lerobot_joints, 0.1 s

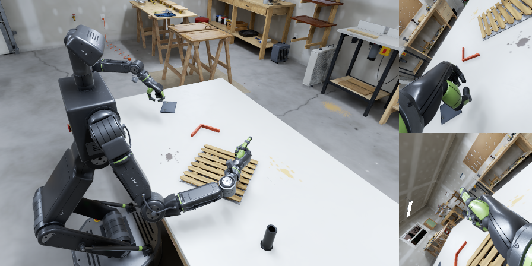R joints 14 31 8 82 122 -48 2, 553 -290 225, 25 96 11, 95 -27 16, 0, tips 66 94 79, 22 35 65, 6 32 58, -12 29 53, -27 35 68. L joints 32 81 -34 125 81 -56 5, 401 290 173, -1 -1 -100, -82 58 0, 4, tips 18 -33 106, 18 -61 108, 7 -44 74, -10 -40 66, -21 -39 59. Torso joints 397. Base. Camera -54 -1002 942, 41 70 -59, 88 -48 4
{"right_j1.pos": 13.7, "right_j2.pos": 30.7, "right_j3.pos": 8.2, "right_j4.pos": 82.3, "right_j5.pos": 121.8, "right_j6.pos": -48.2, "right_j7.pos": 2.1, "right_grip.pos": 0, "right_thumb_x.pos": 66.5, "right_thumb_y.pos": 94.2, "right_thumb_z.pos": 79.4, "right_index_x.pos": 21.7, "right_index_y.pos": 34.9, "right_index_z.pos": 64.6, "right_middle_x.pos": 5.5, "right_middle_y.pos": 31.5, "right_middle_z.pos": 58.0, "right_ring_x.pos": -11.7, "right_ring_y.pos": 28.6, "right_ring_z.pos": 53.4, "right_little_x.pos": -26.9, "right_little_y.pos": 35.2, "right_little_z.pos": 67.6, "left_j1.pos": 32.3, "left_j2.pos": 81.4, "left_j3.pos": -33.6, "left_j4.pos": 124.5, "left_j5.pos": 81.0, "left_j6.pos": -56.2, "left_j7.pos": 4.6, "left_grip.pos": 4, "left_thumb_x.pos": 17.5, "left_thumb_y.pos": -33.3, "left_thumb_z.pos": 106.3, "left_index_x.pos": 18.2, "left_index_y.pos": -60.6, "left_index_z.pos": 107.8, "left_middle_x.pos": 6.5, "left_middle_y.pos": -44.0, "left_middle_z.pos": 74.5, "left_ring_x.pos": -9.8, "left_ring_y.pos": -40.0, "left_ring_z.pos": 65.7, "left_little_x.pos": -21.1, "left_little_y.pos": -39.1, "left_little_z.pos": 59.4, "t1.pos": 396.5, "forward.pos": 0.0, "left.pos": 0.0, "turn_left.pos": 0.0}

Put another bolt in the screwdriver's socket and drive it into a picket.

{"right_j1.pos": 13.7, "right_j2.pos": 30.4, "right_j3.pos": 8.1, "right_j4.pos": 81.7, "right_j5.pos": 121.8, "right_j6.pos": -48.5, "right_j7.pos": 1.6, "right_grip.pos": 0, "right_thumb_x.pos": 64.7, "right_thumb_y.pos": 95.2, "right_thumb_z.pos": 79.4, "right_index_x.pos": 21.9, "right_index_y.pos": 37.3, "right_index_z.pos": 60.5, "right_middle_x.pos": 5.4, "right_middle_y.pos": 35.7, "right_middle_z.pos": 56.1, "right_ring_x.pos": -11.7, "right_ring_y.pos": 31.3, "right_ring_z.pos": 50.5, "right_little_x.pos": -27.1, "right_little_y.pos": 35.7, "right_little_z.pos": 65.1, "left_j1.pos": 32.4, "left_j2.pos": 81.3, "left_j3.pos": -33.6, "left_j4.pos": 124.5, "left_j5.pos": 80.9, "left_j6.pos": -56.3, "left_j7.pos": 4.6, "left_grip.pos": 4, "left_thumb_x.pos": 17.6, "left_thumb_y.pos": -33.4, "left_thumb_z.pos": 106.1, "left_index_x.pos": 17.7, "left_index_y.pos": -60.6, "left_index_z.pos": 107.6, "left_middle_x.pos": 6.5, "left_middle_y.pos": -43.8, "left_middle_z.pos": 73.9, "left_ring_x.pos": -9.8, "left_ring_y.pos": -39.9, "left_ring_z.pos": 65.6, "left_little_x.pos": -20.6, "left_little_y.pos": -39.1, "left_little_z.pos": 59.0, "t1.pos": 396.4, "forward.pos": 0.0, "left.pos": 0.0, "turn_left.pos": 0.0}
